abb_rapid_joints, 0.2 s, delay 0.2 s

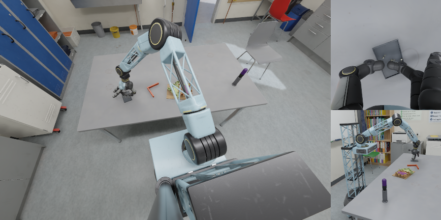R joints -3 60 33 89 -26 40 -35, 705 360 28, -10 17 -98, 22 96 15, 5, tips 0 -15 158, 30 119 162, 0 13 160, -30 125 157. Torso joints 512. Base. Camera 4 187 885, 47 -13 -88, -26 -96 0
MoveAbsJ [-3.3,60.2,32.9,88.8,-26.3,40.4,-35.5], vmax, fine, tool0;
g_MoveTo 5.3;
Set_thumb [0.0,-15.4,157.7];
Set_index [30.3,118.8,162.1];
Set_middle [0.0,13.2,160.2];
Set_ring [-30.3,124.6,156.9];
Set_torso [511.7];
Set_base [0.0,0.0,0.0];

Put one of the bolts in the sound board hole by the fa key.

MoveAbsJ [-4.1,58.2,28.2,91.7,-15.6,34.0,-14.2], vmax, fine, tool0;
g_MoveTo 5.6;
Set_thumb [0.0,-15.7,157.8];
Set_index [30.3,124.3,156.5];
Set_middle [0.0,13.3,160.1];
Set_ring [-30.3,124.9,156.7];
